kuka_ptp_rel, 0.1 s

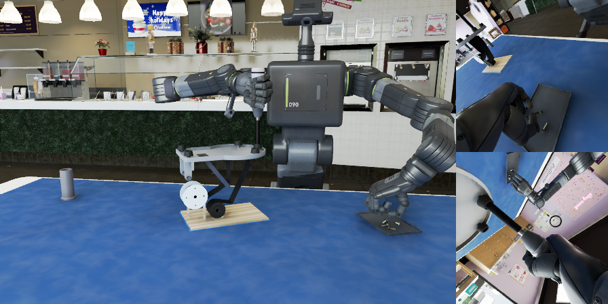R joints 85 61 -76 124 32 -29 -36, 554 -139 334, 99 1 -10, -3 99 -13, 0, tips 36 65 102, 20 36 72, 5 34 71, -9 29 67, -21 28 66. L joints 75 29 -79 48 114 -87 -91, 526 203 21, -13 5 -99, 31 95 1, 3, tips 17 -34 106, 18 -60 108, 6 -44 74, -10 -40 66, -21 -39 60. Torso joints 253. Base. Camera 1491 -43 381, -97 -17 -20, -18 98 -1

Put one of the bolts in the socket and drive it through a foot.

L: GRIP(2.5)
